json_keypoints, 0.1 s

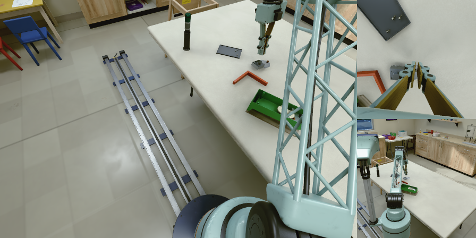R 958 -245 58, -21 -14 -97, 51 -86 1, 6. Base. Head 2 57. Camera 50 213 663, 55 2 -84, 4 -100 0
{"arm": {"points": [983.2, -228.4, 174.2, 951.4, -234.1, 57.9, 964.5, -256.4, 58.3]}, "base": [0.0, 0.0, 0.000], "head": [0.043, 0.989]}

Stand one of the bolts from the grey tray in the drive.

{"arm": {"points": [983.0, -230.6, 155.6, 947.6, -238.6, 40.6, 959.7, -258.9, 40.7]}, "base": [0.0, -0.1, 0.000]}
